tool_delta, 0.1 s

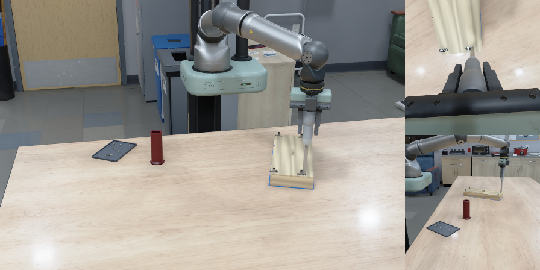R 307 585 1406, 0 100 1, 98 0 -17, 35. Base. Camera 771, 0 39 92, 100 0 0

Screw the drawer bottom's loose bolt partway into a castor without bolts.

R500500499500500500490
